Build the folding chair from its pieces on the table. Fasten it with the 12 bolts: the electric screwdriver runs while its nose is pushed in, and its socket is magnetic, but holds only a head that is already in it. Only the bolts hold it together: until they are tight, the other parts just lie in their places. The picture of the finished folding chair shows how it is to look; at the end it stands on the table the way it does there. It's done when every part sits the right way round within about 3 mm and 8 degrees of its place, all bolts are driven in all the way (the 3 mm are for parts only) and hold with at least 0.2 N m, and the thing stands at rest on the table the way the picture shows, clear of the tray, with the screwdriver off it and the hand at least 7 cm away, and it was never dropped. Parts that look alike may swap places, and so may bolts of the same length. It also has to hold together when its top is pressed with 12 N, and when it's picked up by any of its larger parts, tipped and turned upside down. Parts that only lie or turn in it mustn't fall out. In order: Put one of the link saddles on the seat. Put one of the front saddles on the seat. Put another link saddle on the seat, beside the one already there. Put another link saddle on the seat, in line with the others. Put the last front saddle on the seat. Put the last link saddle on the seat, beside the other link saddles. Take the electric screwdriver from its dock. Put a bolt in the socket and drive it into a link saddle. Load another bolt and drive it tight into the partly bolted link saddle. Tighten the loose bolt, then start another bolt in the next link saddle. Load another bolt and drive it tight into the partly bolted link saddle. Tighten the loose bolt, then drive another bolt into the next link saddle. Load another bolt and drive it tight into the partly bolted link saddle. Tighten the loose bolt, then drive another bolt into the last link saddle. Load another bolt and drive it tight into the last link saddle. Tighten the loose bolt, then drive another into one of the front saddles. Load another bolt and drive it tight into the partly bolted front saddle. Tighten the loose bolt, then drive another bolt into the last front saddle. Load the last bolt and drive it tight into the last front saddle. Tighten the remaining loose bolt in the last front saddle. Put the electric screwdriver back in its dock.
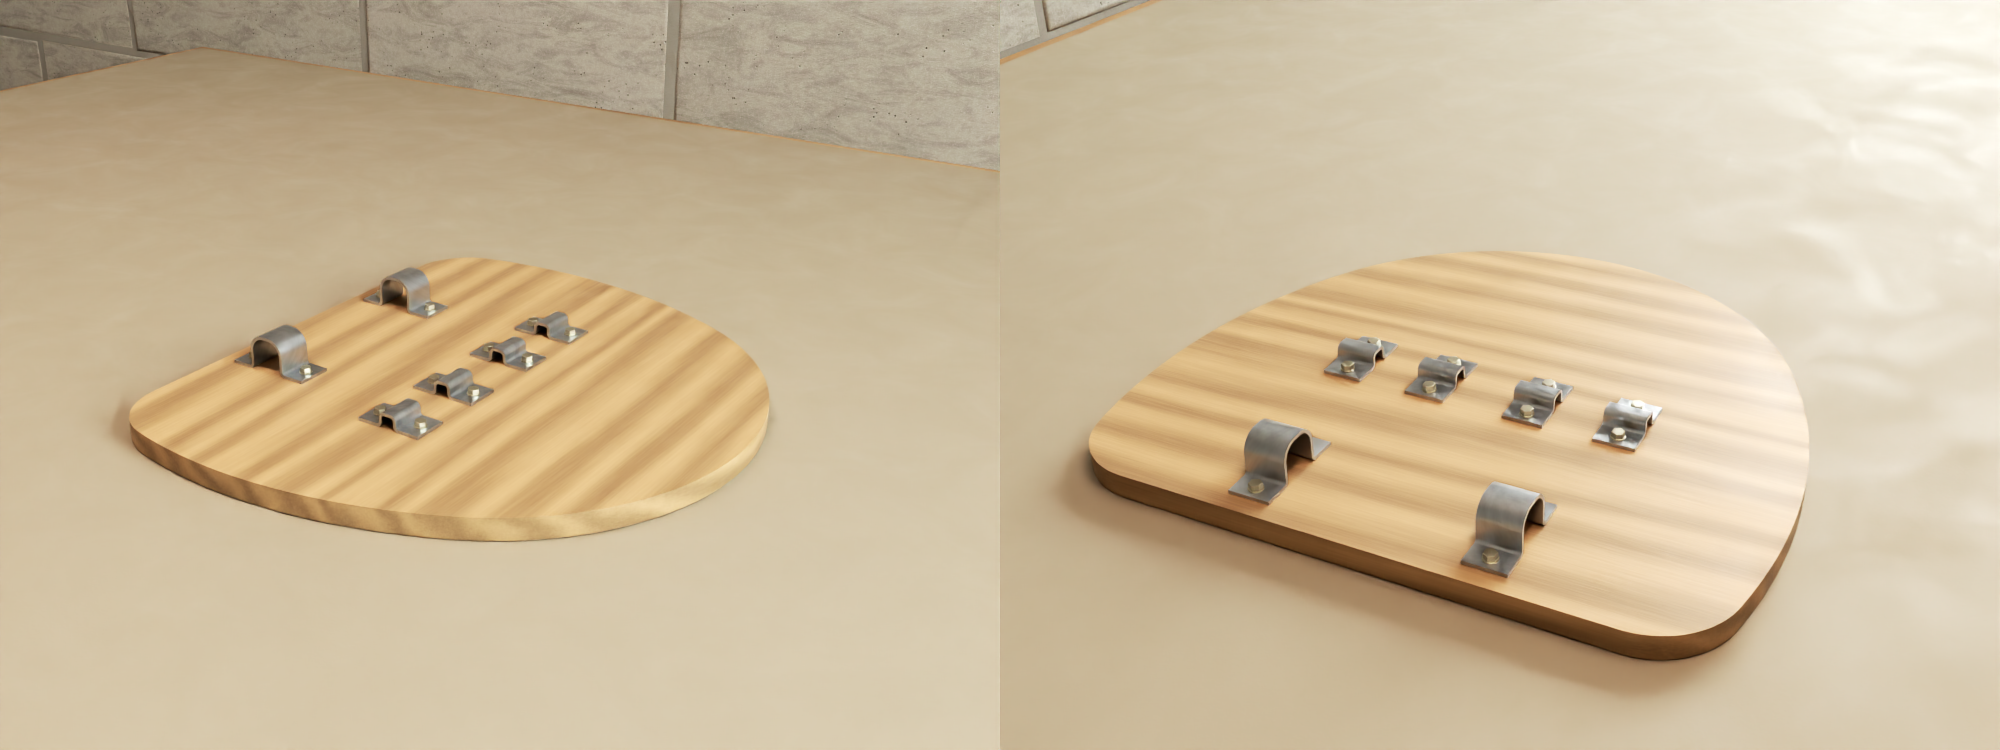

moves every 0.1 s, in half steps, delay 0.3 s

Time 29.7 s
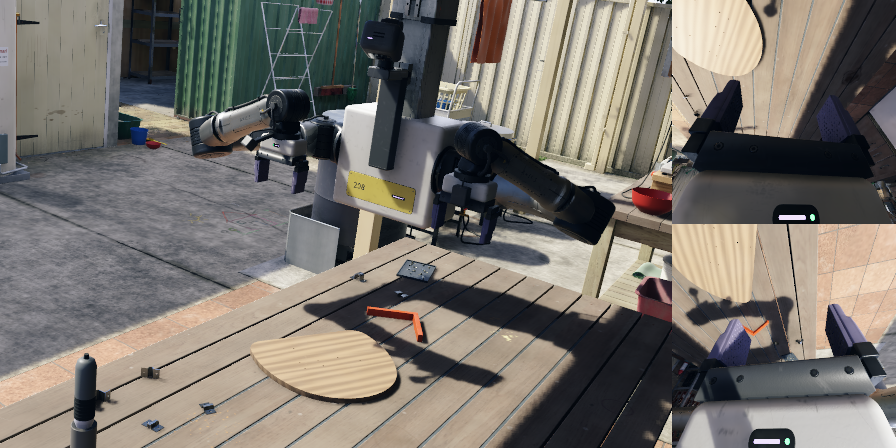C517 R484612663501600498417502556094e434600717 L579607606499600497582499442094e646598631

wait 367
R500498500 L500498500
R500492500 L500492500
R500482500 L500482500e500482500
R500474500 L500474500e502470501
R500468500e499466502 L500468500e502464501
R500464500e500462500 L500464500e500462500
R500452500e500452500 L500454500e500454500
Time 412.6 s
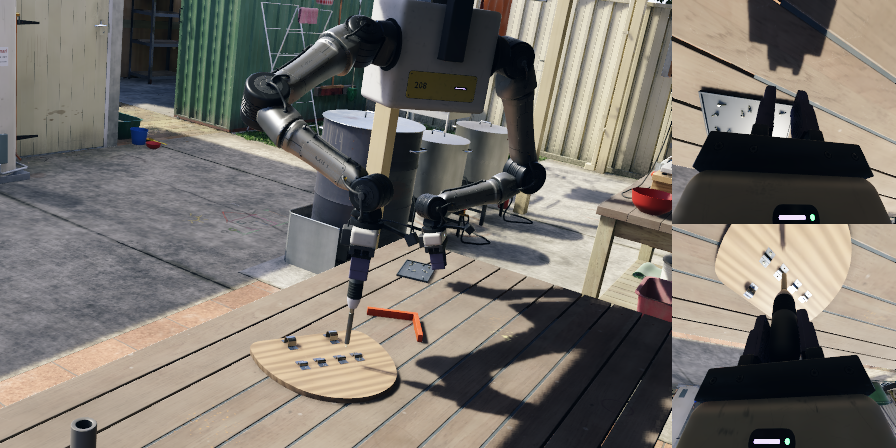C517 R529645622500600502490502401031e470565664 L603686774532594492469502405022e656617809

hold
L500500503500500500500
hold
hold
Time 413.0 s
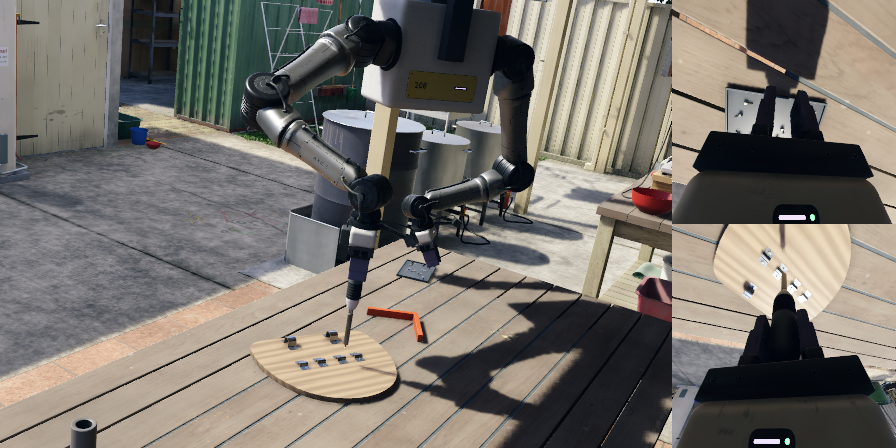C517 R529645622500600502490502401031e470565664 L601688782541590487470501405022e652617812

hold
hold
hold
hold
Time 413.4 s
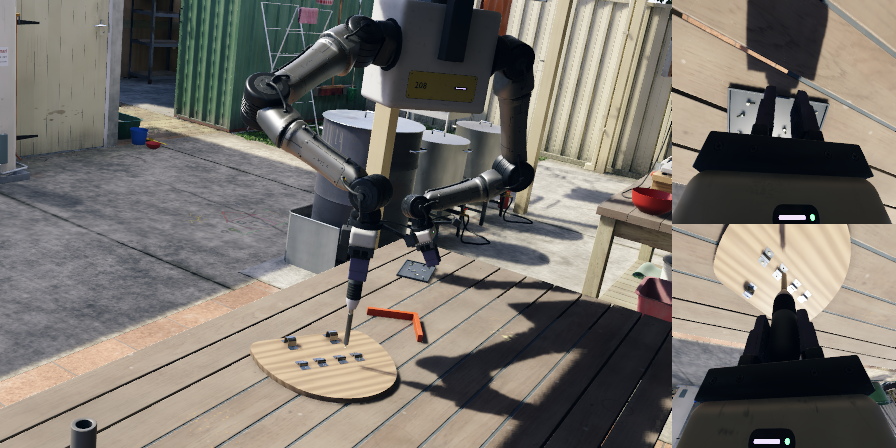C517 R529645622500600502490502401031e470565664 L601688782541590487470500405022e652617812

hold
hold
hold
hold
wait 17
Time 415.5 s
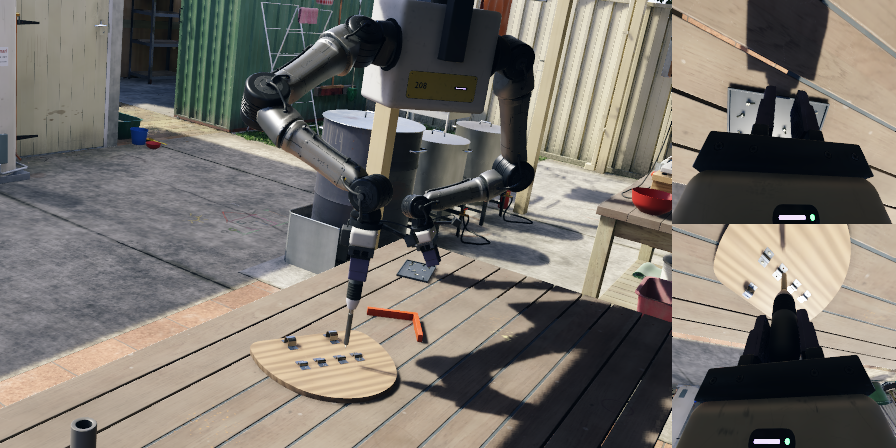C517 R529645622500600502490502401031e470565664 L601688782541590487470500405022e652617812

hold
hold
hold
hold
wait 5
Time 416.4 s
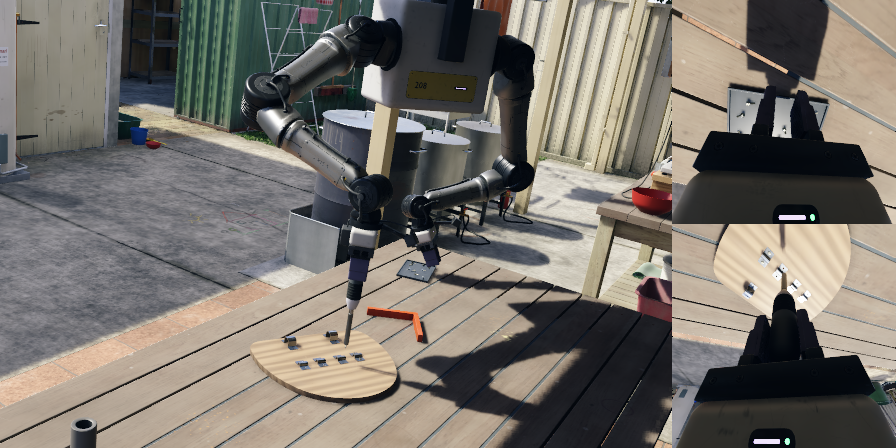C517 R529645622500600502490502401031e470565664 L601688782541590487470500405022e652617812

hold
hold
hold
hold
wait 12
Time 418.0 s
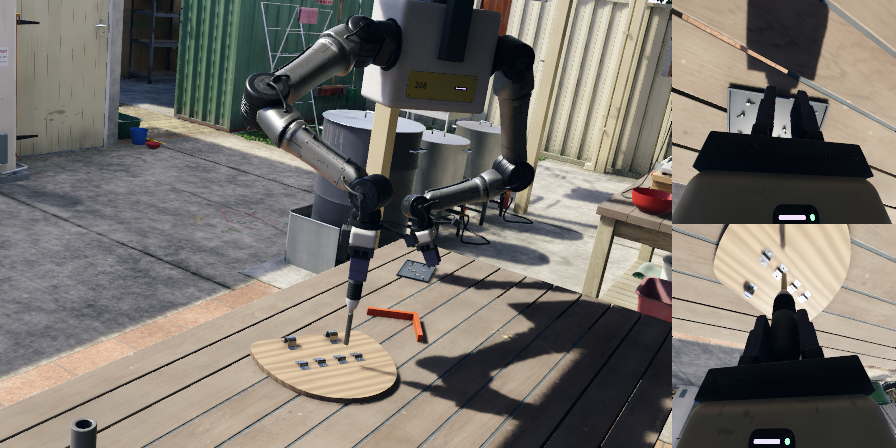C517 R529645622500600502490502401031e470565664 L601688782541590487470500405022e652617812

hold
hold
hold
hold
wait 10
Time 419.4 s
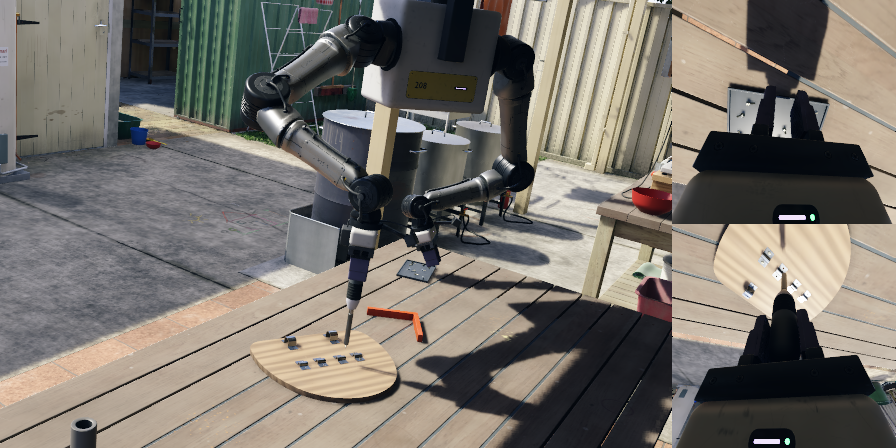C517 R529645622500600502490502401031e470565664 L601688782541590487470500405022e652617812

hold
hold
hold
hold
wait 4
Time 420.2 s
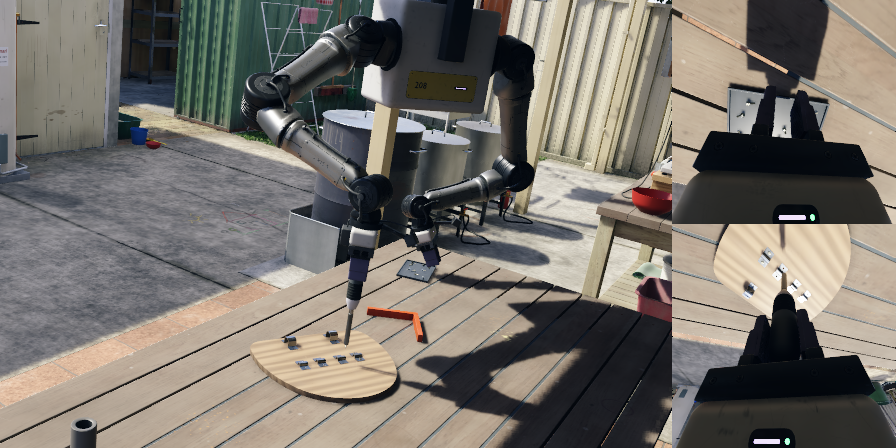C517 R529645622500600502490502401031e470565664 L601688782541590487470500405022e652617812

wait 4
L498500503500496500500
L496500512500488500500
L491502518500484500500
L491502518500484500500
L493500512500488500500
L496500505
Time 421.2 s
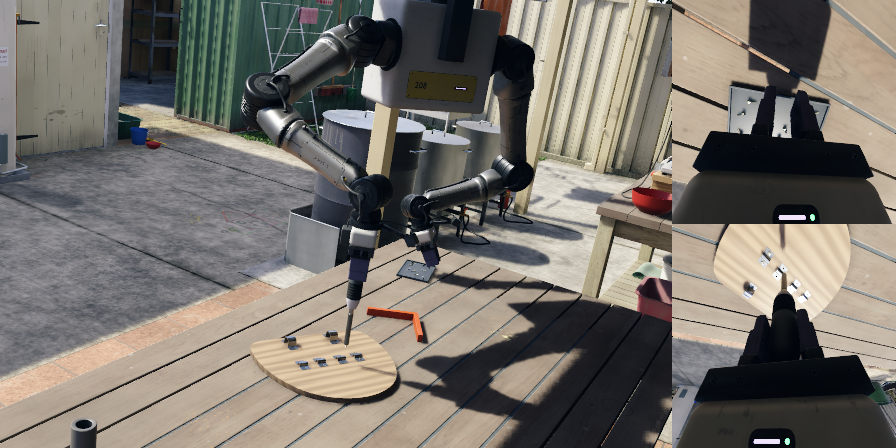C517 R529645622500600502490502401031e470565664 L601688784542590490475500403022e650617814

L500500500
hold
hold
hold
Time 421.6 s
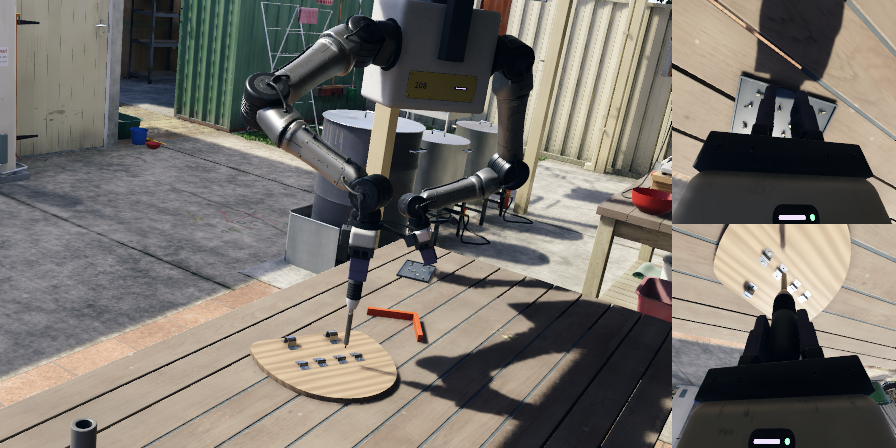C517 R529645622500600502490502401031e470565664 L600688787542590492482500402022e649617815

hold
hold
hold
hold
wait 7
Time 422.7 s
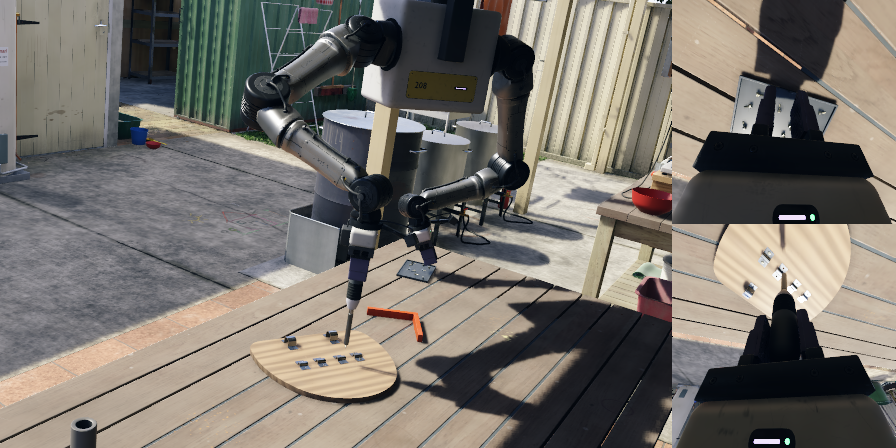C517 R529645622500600502490502401031e470565664 L600688787542590492482500402022e649617815

hold
hold
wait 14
L500500500500500500494
R500502500 L500502500
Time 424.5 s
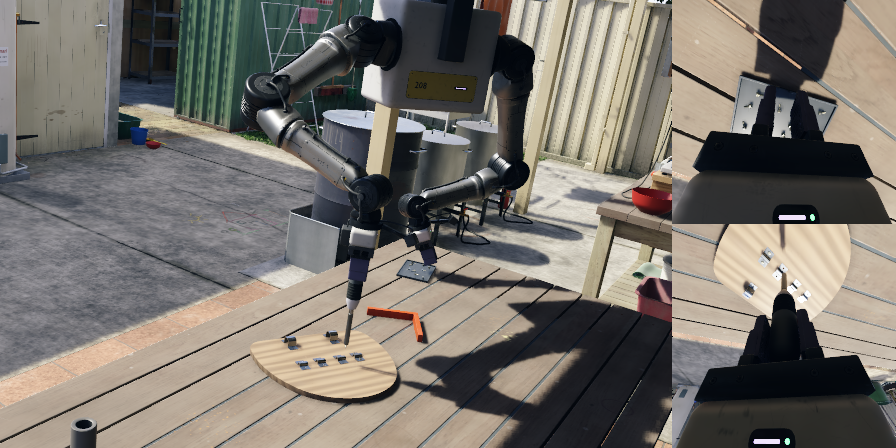C517 R529645622500600502490502401031e470565664 L600688787542590492482500402022e649617815

R500506500
R500516500 L500504500
R500522500 L501506498500500500494
R500524500 L501510498
R502522501 L500512500
R500516500 L500512500
